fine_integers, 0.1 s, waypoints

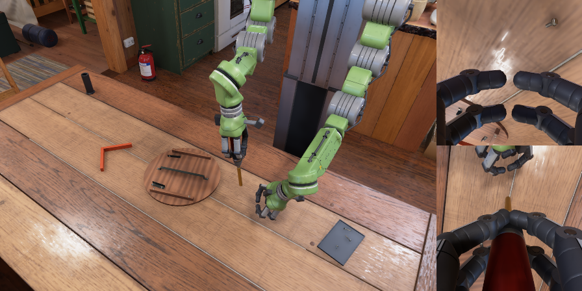R 527 -21 1046, -2 14 -99, 97 24 1, 0, tips 20 -5 145, 18 6 145, -18 8 145, -18 -11 146. L 493 68 812, -7 -48 -87, 82 48 -32, 5, tips 18 11 130, 18 -11 131, -18 -10 131, -18 11 130. Base. Camera 1129 320 1710, -61 -41 -68, -56 83 0
52733,-2091,104556,-18663,-23926,-1506,0,1957,-516,14529,1842,630,14522,-1842,817,14535,-1842,-1057,14574,49309,6836,81214,13545,25459,-7011,544,1816,1078,13037,1842,-1065,13082,-1842,-1005,13063,-1842,1056,13043,0,0,0

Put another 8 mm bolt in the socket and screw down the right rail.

52761,-2147,104634,-18822,-23787,-1573,0,1802,343,14132,1842,-673,13886,-1842,-508,13864,-1842,347,13927,48769,7919,80397,18619,23882,-3280,436,1813,1044,13118,1842,-1031,13099,-1842,-1017,13064,-1842,1036,13056,-7,-11,0
